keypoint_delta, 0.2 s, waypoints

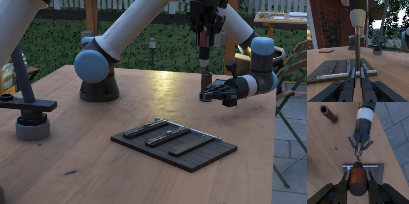R 158 283 1485, 1 100 1, 72 0 -69, 31. L 175 467 1498, -81 0 -59, -59 0 81, 10. Camera 1324, 0 31 95, 100 0 0

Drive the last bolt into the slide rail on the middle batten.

R500491500515500485485500515 L500500500502500496497500504
